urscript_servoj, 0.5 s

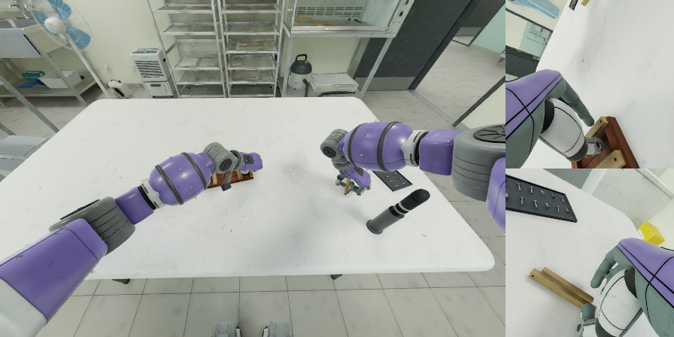R joints 105 36 -116 69 74 -91 154, 508 -355 780, -2 -3 -100, -41 -91 4, 14, tips 17 26 106, 17 67 108, 6 43 74, -10 41 66. L joints 70 24 -62 81 47 -42 -35, 591 9 786, 43 9 -90, -26 96 -3, 9, tips 15 -30 125, 15 -64 125, 7 -44 67, -10 -41 60. Torso joints 431. Base. Head 0 50. Camera 163 0 1309, 64 0 -77, 0 -100 0
servoj([1.8315, 0.6329, -2.0312, 1.1995, 1.2958, -1.5844, 2.6844]) # right
rq_move(219) # right
set_thumb([0.017, 0.026, 0.106]) # right
set_index([0.017, 0.067, 0.108]) # right
set_middle([0.006, 0.043, 0.074]) # right
set_ring([-0.010, 0.041, 0.066]) # right
servoj([1.2283, 0.4116, -1.0871, 1.4116, 0.8157, -0.7370, -0.6081]) # left
rq_move(230) # left
set_thumb([0.015, -0.030, 0.125]) # left
set_index([0.015, -0.064, 0.125]) # left
set_middle([0.007, -0.044, 0.067]) # left
set_ring([-0.010, -0.041, 0.060]) # left
set_torso([0.431])
set_base([0.000, 0.000, 0.0000])
set_head([0.0000, 0.8732])

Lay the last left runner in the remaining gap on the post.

set_thumb([0.017, 0.026, 0.107]) # right
rq_move(217) # left
set_thumb([0.015, -0.027, 0.124]) # left
set_index([0.015, -0.068, 0.125]) # left
set_middle([0.006, -0.043, 0.074]) # left
set_ring([-0.010, -0.040, 0.066]) # left
